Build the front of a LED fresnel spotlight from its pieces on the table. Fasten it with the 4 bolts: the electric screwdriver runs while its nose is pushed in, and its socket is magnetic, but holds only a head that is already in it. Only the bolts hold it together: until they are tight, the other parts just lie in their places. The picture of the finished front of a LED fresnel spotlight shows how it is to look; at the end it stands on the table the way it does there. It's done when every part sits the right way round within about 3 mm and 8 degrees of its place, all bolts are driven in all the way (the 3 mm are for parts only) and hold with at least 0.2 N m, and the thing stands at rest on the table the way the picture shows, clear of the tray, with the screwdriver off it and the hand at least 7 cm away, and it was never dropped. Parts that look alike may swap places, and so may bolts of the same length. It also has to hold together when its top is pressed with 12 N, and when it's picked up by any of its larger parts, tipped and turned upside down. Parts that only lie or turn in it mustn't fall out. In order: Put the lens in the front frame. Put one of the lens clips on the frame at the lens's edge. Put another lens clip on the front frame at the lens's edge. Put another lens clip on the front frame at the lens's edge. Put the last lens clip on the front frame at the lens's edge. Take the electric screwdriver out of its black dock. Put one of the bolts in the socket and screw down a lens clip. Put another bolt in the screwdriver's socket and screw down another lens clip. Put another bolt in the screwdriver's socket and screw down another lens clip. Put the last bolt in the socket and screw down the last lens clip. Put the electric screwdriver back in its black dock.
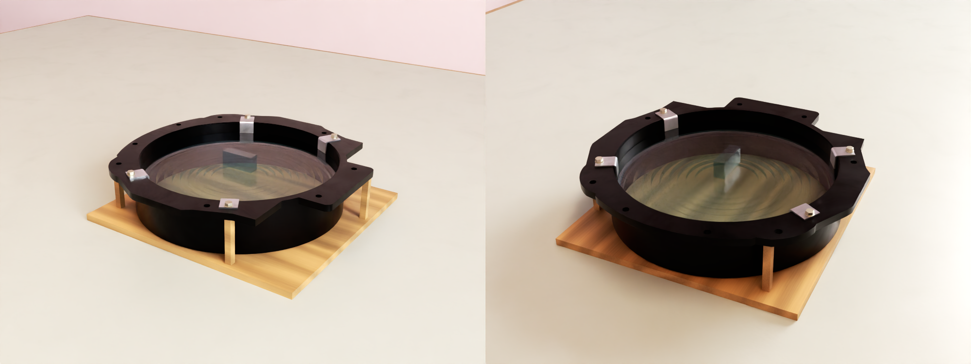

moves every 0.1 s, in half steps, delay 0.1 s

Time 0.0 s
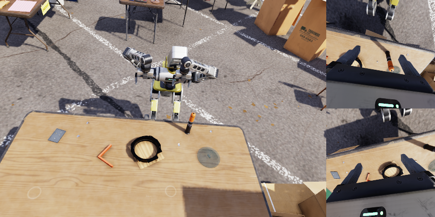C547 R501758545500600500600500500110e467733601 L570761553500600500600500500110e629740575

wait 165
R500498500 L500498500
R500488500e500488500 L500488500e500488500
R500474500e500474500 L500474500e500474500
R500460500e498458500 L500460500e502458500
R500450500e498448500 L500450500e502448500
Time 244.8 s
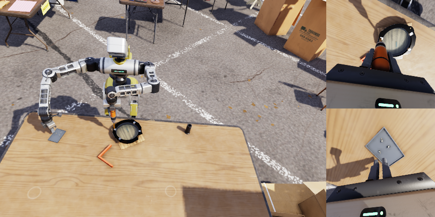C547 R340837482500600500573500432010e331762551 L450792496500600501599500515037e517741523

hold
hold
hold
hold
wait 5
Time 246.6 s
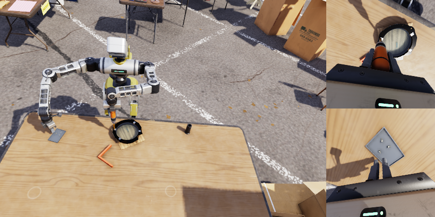C547 R340837482500600500573500432010e331762551 L450794496500600500599500515037e517741522

L500498500
hold
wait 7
L502496500
L502494500
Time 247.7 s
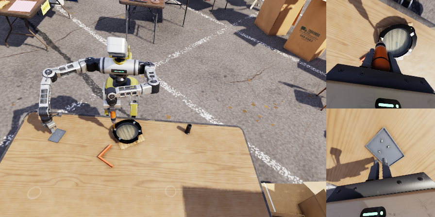C547 R340837482500600500573500432010e331762551 L450794496500600501599500515037e517741522

hold
hold
L500498500
L502500500
hold
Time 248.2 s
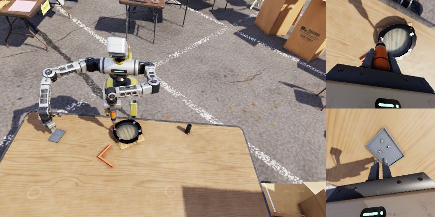C547 R340837482500600500573500432010e331762551 L450794496500600501599499515037e517741522

L500500500
hold
hold
hold
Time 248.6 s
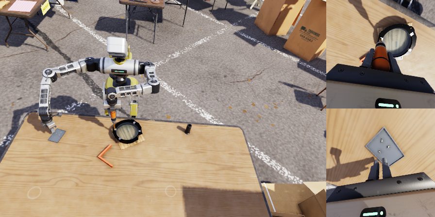C547 R340837482500600500573500432010e331762551 L450794496500600501599499515037e517741522

hold
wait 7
L498496502
hold
hold
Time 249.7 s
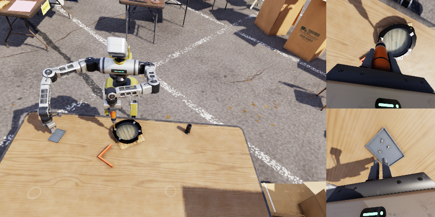C547 R340837482500600500573500432010e331762551 L450794496501600501599499515037e517741522

hold
L500498500
hold
L500500500
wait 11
L500498500
L500496498
hold
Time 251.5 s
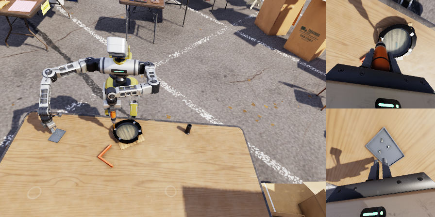C547 R340837482500600500573500432010e331762551 L450794496500600501599499515037e517741522

hold
hold
L498498502
L498500502
L500500500
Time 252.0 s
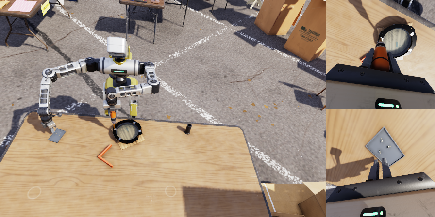C547 R340837482500600500573500432010e331762551 L450794496500600501599499515037e517741522

hold
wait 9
L500500500
L500502502
L500504502
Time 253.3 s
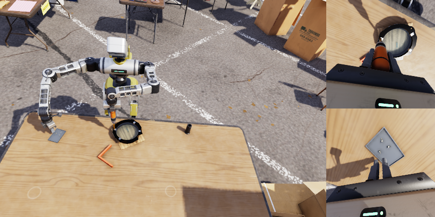C547 R340837482500600500573500432010e331762551 L450794496500600501599500515037e517742522

L500506500
L500508500
L500508500
hold
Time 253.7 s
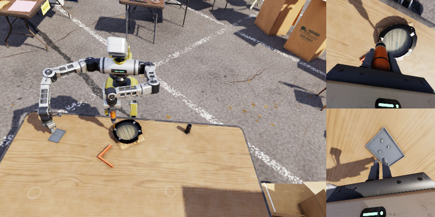C547 R340837482500600500573500432010e331762551 L450795496500600500599500515037e517742522

L500508500
hold
hold
hold
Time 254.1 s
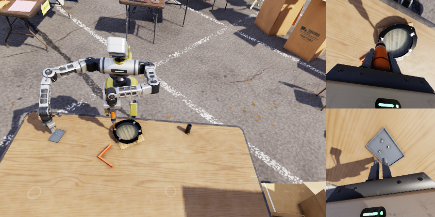C547 R340837482500600500573500432010e331762551 L450795496500600500599500515037e517742522

hold
hold
hold
hold
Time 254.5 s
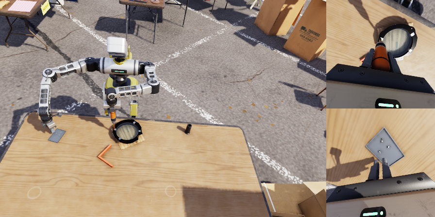C547 R340837482500600500573500432010e331762551 L450795496500600500599500515037e517742522

hold
hold
hold
hold
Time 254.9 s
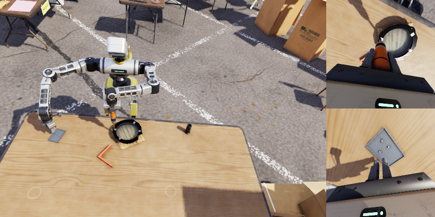C547 R340837482500600500573500432010e331762551 L450795496500600500599500515037e517742522

hold
hold
hold
hold
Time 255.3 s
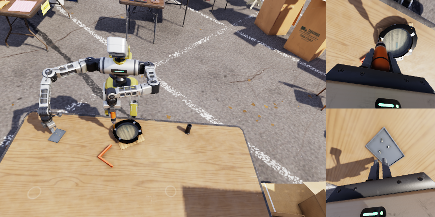C547 R340837482500600500573500432010e331762551 L450795496500600500599500515037e517742522

hold
hold
L500506500
L500508500
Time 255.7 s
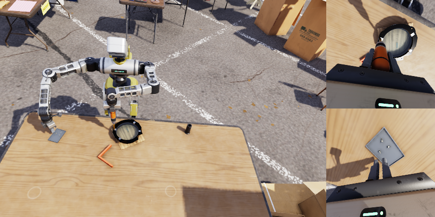C547 R340837482500600500573500432010e331762551 L450795496500600500599500515037e517742522

L500508500
L500508500
hold
L500508500
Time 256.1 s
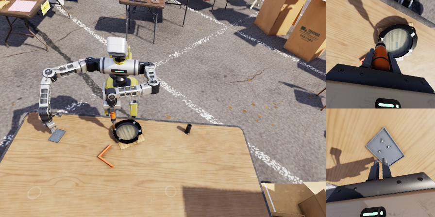C547 R340837482500600500573500432010e331762551 L450796496500600500599500515037e517742522

hold
L500508500
hold
hold
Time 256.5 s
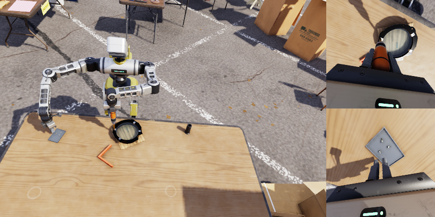C547 R340837482500600500573500432010e331762551 L450796496500600500599500515037e517742522

hold
hold
hold
hold
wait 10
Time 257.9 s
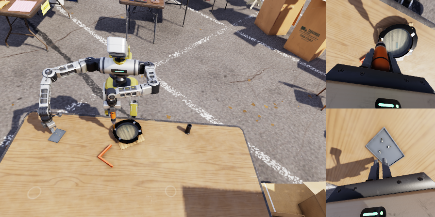C547 R340837482500600500573500432010e331762551 L450796496500600500599500515037e517742522

hold
hold
hold
hold
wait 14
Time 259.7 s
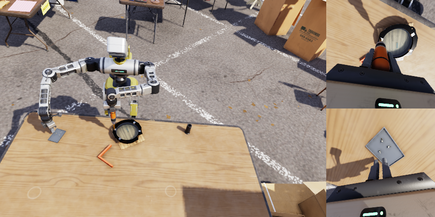C547 R340837482500600500573500432010e331762551 L450796496500600500599500515037e517742522

hold
hold
hold
hold
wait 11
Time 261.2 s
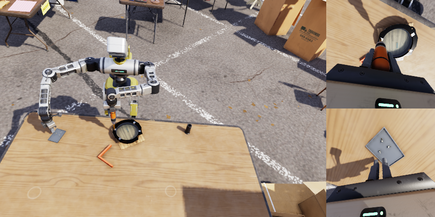C547 R340837482500600500573500432010e331762551 L450796496500600500599500515037e517742522

hold
hold
hold
hold
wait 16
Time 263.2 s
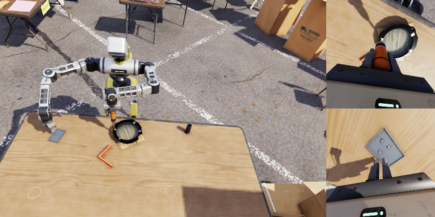C547 R340837482500600500573500432010e331762551 L450796496500600500599500515037e517742522

hold
hold
hold
hold
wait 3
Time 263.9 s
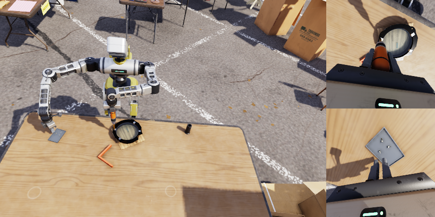C547 R340837482500600500573500432010e331762551 L450796496500600500599500515037e517742522

hold
R502506502500498500500 L500502500
R506514504 L500494500
R510524510500496500500 L500482500
R513534515498494500500 L498470500
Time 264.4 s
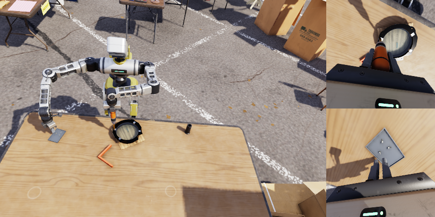C547 R340838483500600500574500432010e331762551 L450795496500600500599500515037e517742522

R513534515 L498460502
R510530510500498498500 L498470502
R504524504 L500484498
R502520500500498500500e504500492
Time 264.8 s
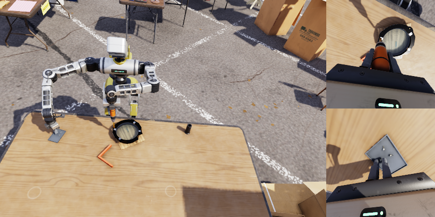C547 R343845486500600500575500434010e331764552 L450789496500600501599499515037e516739523

R500512500
L500498502
hold
hold
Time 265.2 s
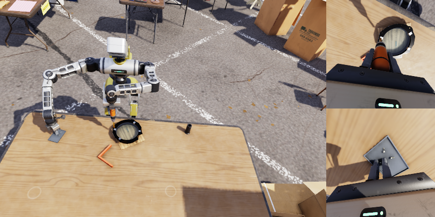C547 R343848485500600500576500435010e331764551 L450789496500600501599499515037e516739523

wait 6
R500500500500500500497
hold
hold
hold
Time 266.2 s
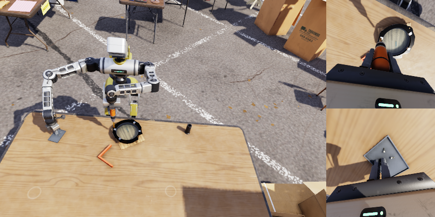C547 R343848485500600500576500435007e331764551 L450789496500600501599499515037e516739523

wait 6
R504498500
R508496500
R512496500
R510502500
R508504500500500500505
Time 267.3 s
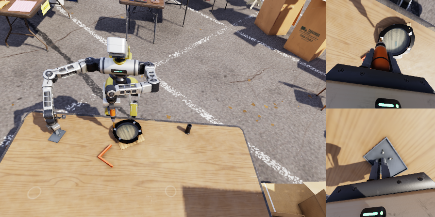C547 R344847486500600500576500435007e331764551 L450789496500600501599499515037e516739523

hold
hold
hold
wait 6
R500494500
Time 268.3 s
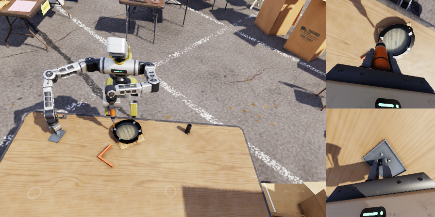C547 R345848486500600500576500435012e331764550 L450789496500600501599499515037e516739523

R498482500500500500503
R492466492498500500500
R483450481496500502500
R477448475496500504496
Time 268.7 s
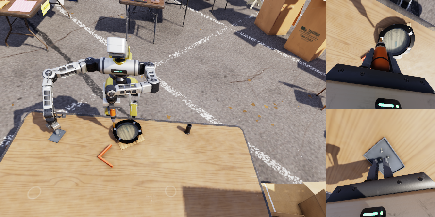C547 R344843484500600499576499435015e331763551 L450789496500600501599499515037e516739523

R477460473
R485482481498500502500
R494502492
R498510500
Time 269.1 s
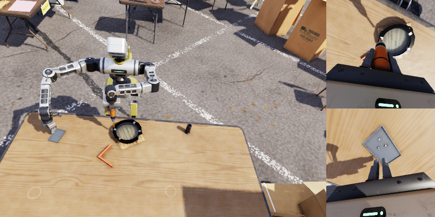C547 R340836480498600497576499435011e331761550 L450789496500600501599499515037e516739523

hold
hold
R500500500
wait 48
R502502502
R504510504
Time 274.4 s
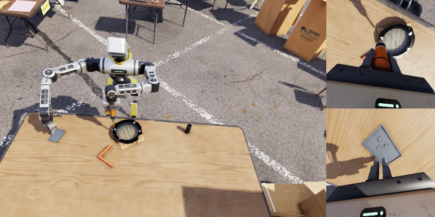C547 R340837480498600497576499435011e331762550 L450789496500600501599499515037e516739523

R508520508
R513530513
R515534515
R510530510500502500500
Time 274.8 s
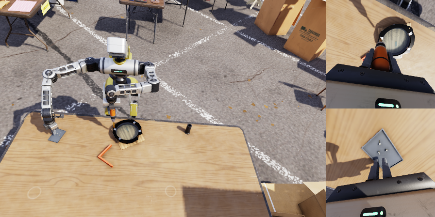C547 R342841481498600497576499435011e331763550 L450789496500600501599499515037e516739523

R504524506
R502518502500500500500
R500514500
hold
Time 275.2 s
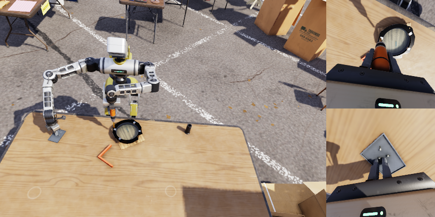C547 R343847483498600497576500435011e332764550 L450789496500600501599499515037e516739523

R500502500
hold
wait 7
R500500500500500500497
hold
